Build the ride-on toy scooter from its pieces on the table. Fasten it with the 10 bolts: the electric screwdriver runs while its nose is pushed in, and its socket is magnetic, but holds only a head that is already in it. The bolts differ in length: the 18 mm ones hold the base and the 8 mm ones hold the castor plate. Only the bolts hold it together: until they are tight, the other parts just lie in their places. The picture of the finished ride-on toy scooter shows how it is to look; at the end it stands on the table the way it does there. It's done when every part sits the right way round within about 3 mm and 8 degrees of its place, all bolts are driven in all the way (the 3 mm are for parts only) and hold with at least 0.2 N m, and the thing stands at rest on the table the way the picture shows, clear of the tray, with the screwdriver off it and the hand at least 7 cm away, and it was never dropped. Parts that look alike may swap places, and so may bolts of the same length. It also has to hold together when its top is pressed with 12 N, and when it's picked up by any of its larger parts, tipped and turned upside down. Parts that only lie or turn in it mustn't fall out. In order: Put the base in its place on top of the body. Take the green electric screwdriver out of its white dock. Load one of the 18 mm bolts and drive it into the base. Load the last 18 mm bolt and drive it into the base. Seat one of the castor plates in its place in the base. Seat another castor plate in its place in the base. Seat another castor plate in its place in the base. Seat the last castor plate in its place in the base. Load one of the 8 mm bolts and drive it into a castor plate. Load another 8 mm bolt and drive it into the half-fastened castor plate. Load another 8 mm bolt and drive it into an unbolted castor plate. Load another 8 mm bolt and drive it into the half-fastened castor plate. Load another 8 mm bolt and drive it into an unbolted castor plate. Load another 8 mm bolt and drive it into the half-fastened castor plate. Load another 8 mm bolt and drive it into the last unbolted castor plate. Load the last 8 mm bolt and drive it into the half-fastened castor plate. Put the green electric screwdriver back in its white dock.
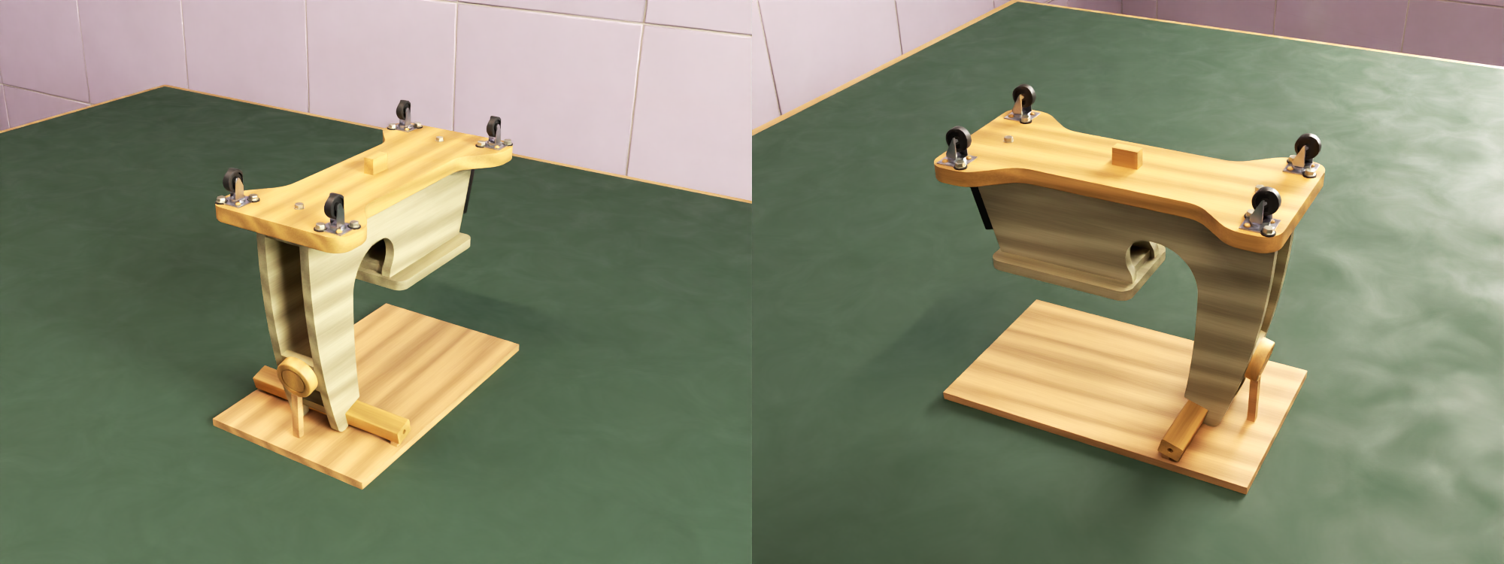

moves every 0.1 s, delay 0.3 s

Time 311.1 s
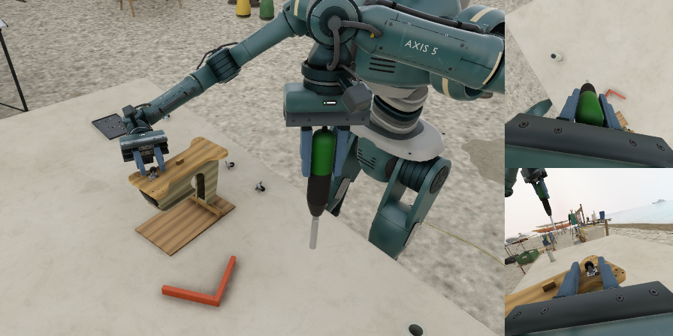C536 R444647452539502408408499461034e479625547 L524595379501599485400500497034e597559382

R499500503533506489500
R500499504536509488500
R499498504537512489500
R498497502537515490500
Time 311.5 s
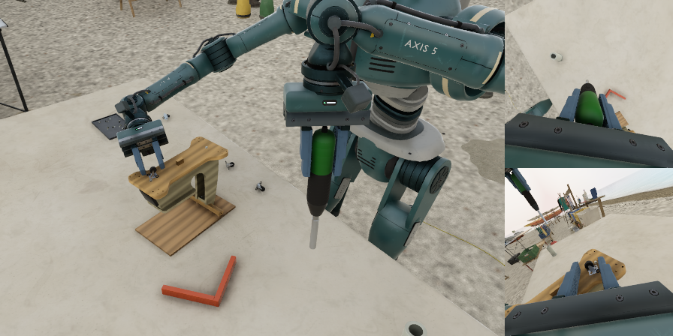C536 R443647452536531412408525471034e474615554 L524595379501599485400500497034e597559382

R499497502537518491500
R501497501536520493500
R501497501535522496500
R501496500533524498500
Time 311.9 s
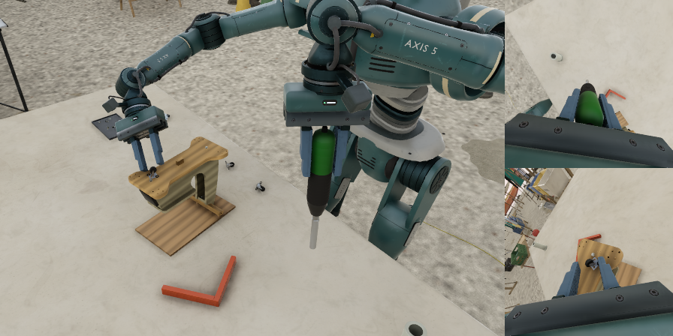C536 R443646453529564429411545504034e469603555 L524595379501599485400500497034e597559382

R502497499532526500500
R502498498531526503500
R501498498527525505500
R501498499523522506500
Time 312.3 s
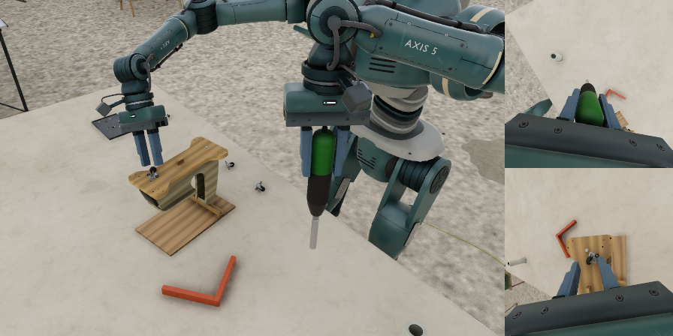C536 R443645453516591461424536553034e466588544 L524595379501599485400500497034e597559382

R501499500516515505500
R500499500509509503500
hold
R500500500501501500500
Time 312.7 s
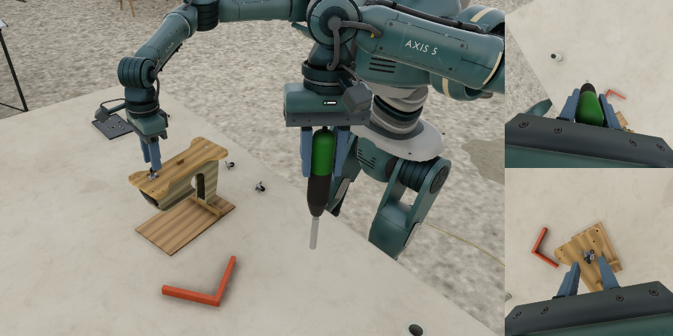C536 R444644452502600494446506584034e468580527 L524595379501599485400500497034e597559382

hold
R501500500500500500500
R500500500
hold
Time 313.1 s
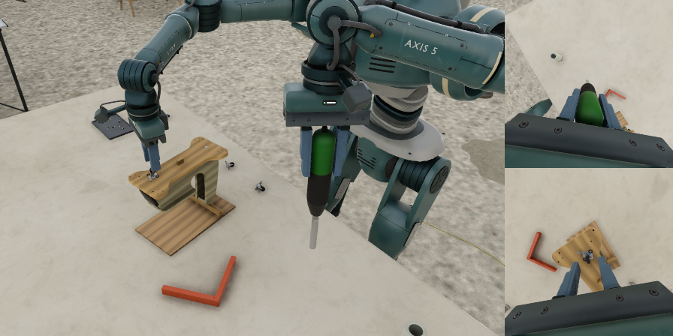C536 R443644452500600500451501587034e470579522 L524595379501599485400500497034e597559382

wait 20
R500504501500501500500
R499508501500502500500
R499511501
R500510500
